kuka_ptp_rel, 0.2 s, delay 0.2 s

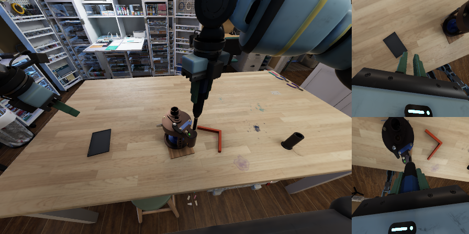R joints 139 28 -88 94 109 -101 45, 493 -115 320, -1 0 -100, 39 -92 0, 32. L joints 129 64 -83 110 96 -82 12, 521 296 275, 31 -22 -93, -57 -82 1, 17. Torso joints 385. Base. Head -6 45. Camera 203 -9 530, 70 -8 -71, -11 -99 0

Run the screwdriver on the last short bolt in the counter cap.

R: PTP_REL {A1 -0.13, A2 0.15, A3 -0.04, A4 0.02, A5 -0.13, A6 0.05, A7 -0.16}
R: GRIP(0.0)
L: PTP_REL {A1 0.00, A2 -0.05, A3 -0.01, A4 -0.02, A5 -0.01, A6 -0.01, A7 0.02}
L: GRIP(16.0)
